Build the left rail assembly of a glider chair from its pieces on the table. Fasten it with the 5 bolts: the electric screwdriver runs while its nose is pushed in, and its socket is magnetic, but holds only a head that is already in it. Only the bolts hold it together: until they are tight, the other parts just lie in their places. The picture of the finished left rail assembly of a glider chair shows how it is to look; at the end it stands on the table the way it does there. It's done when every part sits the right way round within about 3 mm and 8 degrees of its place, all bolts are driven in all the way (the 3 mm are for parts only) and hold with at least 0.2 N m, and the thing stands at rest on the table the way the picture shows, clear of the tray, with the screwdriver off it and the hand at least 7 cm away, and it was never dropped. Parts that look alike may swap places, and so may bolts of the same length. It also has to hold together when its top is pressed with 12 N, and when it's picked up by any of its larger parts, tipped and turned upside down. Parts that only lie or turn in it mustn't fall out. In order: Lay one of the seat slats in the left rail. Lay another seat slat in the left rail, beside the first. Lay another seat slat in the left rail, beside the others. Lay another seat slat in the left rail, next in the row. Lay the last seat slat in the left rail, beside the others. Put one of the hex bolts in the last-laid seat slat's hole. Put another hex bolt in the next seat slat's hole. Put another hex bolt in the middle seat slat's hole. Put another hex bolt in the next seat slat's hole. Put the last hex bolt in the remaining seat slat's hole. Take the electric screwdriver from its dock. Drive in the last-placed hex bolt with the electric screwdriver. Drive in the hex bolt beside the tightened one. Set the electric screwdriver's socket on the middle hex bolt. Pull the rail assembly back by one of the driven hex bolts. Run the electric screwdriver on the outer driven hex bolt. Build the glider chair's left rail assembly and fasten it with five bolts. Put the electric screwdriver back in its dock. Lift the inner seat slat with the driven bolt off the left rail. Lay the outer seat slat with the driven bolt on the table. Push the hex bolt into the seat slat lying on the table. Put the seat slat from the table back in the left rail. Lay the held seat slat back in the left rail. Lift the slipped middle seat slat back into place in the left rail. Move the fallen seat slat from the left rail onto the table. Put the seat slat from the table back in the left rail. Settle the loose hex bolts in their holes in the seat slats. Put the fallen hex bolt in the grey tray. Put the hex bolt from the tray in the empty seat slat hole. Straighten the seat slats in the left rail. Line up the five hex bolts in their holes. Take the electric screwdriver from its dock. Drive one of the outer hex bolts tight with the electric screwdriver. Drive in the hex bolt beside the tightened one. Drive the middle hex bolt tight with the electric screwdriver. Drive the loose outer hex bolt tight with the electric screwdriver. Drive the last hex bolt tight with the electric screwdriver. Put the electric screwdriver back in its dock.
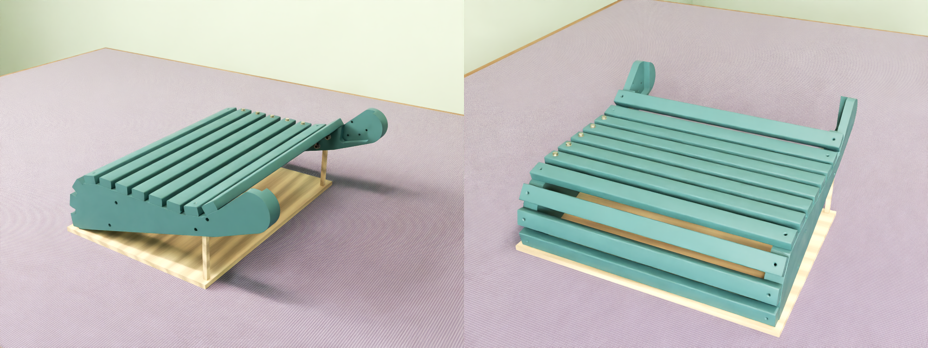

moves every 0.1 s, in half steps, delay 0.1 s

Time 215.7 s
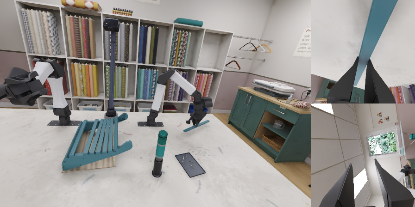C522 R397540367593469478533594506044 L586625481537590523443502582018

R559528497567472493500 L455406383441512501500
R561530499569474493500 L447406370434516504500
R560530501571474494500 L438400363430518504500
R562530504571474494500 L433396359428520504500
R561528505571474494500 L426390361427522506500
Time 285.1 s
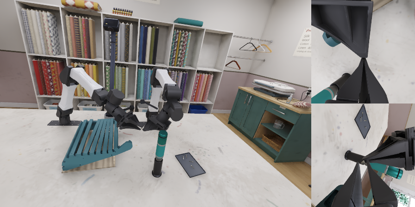C522 R488596410583547469551414506015 L489600409453587486541536584001

hold
hold
hold
hold
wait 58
L491490503499500504515
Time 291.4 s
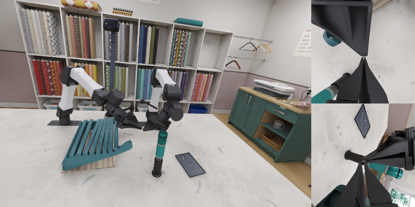C522 R488596410582547468551414506006 L489600409453587485541536584001

L491492503499500504513
R515496500
L496488501498500501500
L502480499496500501500
L513474500
L525468499498502499500
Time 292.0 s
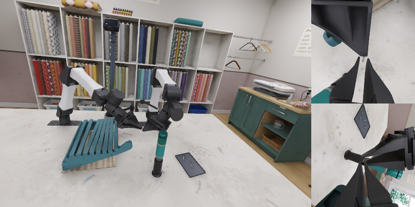C522 R488596410583547468551414506006 L489600409453587485541536584014

R500496508500498500500 L540466499497506495500
R475494522502494507500 L554470499495512488500
R442494533503492518500 L566494496492522483500
R407496546506488529500 L573526494490534476500
R371496562507484540500 L578548492486544469500
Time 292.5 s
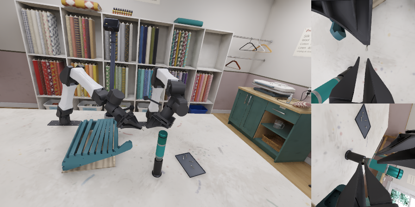C522 R486596411582548469552415506006 L495594407455588482544539581014

R346496576509480547500 L581562488483550466500
R333502586509476553500 L588568484482556463500
R325518592512474558500 L594568480480558463500
R320534595515474561500 L599568475478560460500
R317544598517472563500 L604568474478560460500
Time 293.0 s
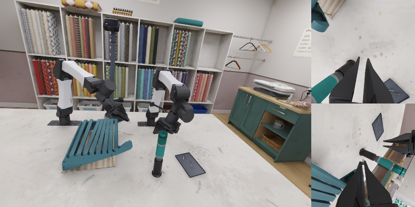C522 R466592420573564476567427510006 L506603407465593486567535566014

R314546595521474564500 L604568474480560461500
R310542592521474563500 L606566473482562461500
R306536587521478563500 L608564471484562462500
R303534580521480564500 L611562470487564461500
R302532579521484564500 L615560471489564461500
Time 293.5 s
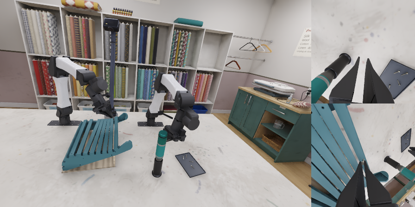C522 R441597432553584489584448514006 L519613404477596487588526540014

R302530577523486565500 L616558474490564462500
R313532574526488566500 L618556474492564462500
R330534567528490567500 L620554475494564463500
R363538554528492562500 L618552476496564463500
R398540541526494554500 L616550476498564464500
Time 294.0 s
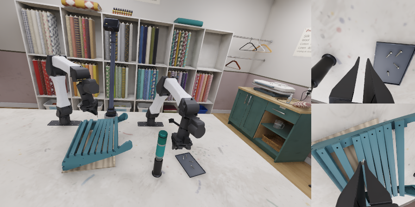C522 R416601443526596502595474514006 L534622402490599489599511511014

R429540527522494544500 L605544477499558466500
R454540516519496535500 L590536478500550471500
R469536507515498527500 L570526481500538477500
hold
L536510485
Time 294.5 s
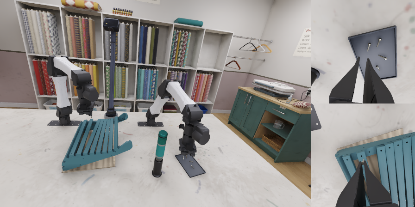C522 R407606447507599513598491515006 L547628400501600491599498485014

hold
R485510502
hold
L515506490
hold
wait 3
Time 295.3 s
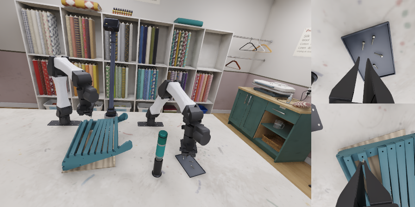C522 R406606447506599514599492515006 L549628400503600491598495480014

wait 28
R493506502503496503500
R499500504503492497500
R501498504504488495500
R501496504504486493500
hold
hold
hold
